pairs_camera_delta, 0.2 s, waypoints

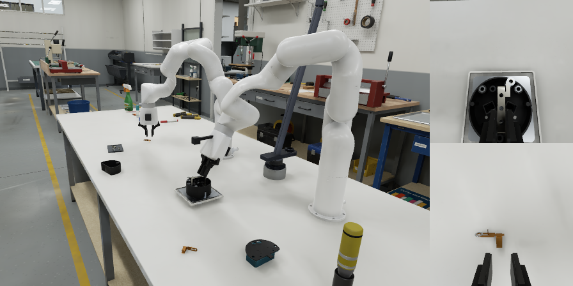R -382 -63 1747, -3 95 30, 99 -1 13, 22. L -39 99 1123, -45 89 -3, -54 -24 81, 9. Camera 1305, 3 -95 -30

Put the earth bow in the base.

R: position x=+0 y=+0 z=+0 | L: position x=+3 y=+1 z=-3 rotation rx=+2.1 ry=-0.3 rz=+1.3 grip=-9
